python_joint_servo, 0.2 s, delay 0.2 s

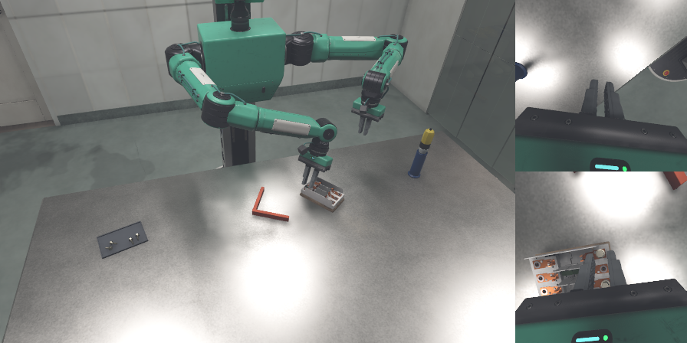R joints 90 -9 -107 75 -99 89 -39, 565 131 54, 21 -28 -94, -81 -58 -1, 20. L joints 81 81 -80 125 90 -92 -10, 434 401 153, 0 0 -100, -81 -58 1, 11. Torso joints 559. Base. Camera 1457 -287 943, -74 19 -65, 25 97 -1
right.servo_j([1.572, -0.165, -1.865, 1.315, -1.734, 1.549, -0.686])
right.gripper.move(0.020)
left.servo_j([1.416, 1.414, -1.391, 2.186, 1.566, -1.607, -0.183])
left.gripper.move(0.011)
torso.move(0.559)
base.move(0.000, 0.000, 0.000)

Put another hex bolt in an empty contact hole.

right.servo_j([1.612, -0.078, -1.833, 1.417, -1.713, 1.565, -0.584])
left.servo_j([1.416, 1.412, -1.391, 2.186, 1.566, -1.608, -0.181])
